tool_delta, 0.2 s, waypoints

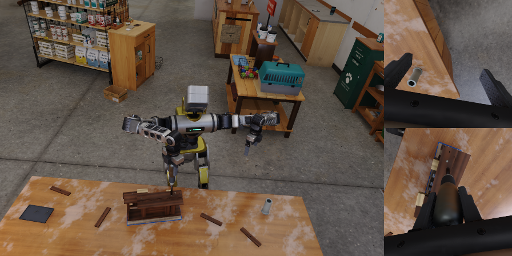R -23 1003 1009, 1 100 -1, 67 -1 -74, 34. L 432 1046 1274, 1 100 0, 61 -1 79, 110. Base. Camera 1346, 4 58 81, 100 -8 0

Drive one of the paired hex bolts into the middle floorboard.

R501502500501499500490 L500499500 B500500500
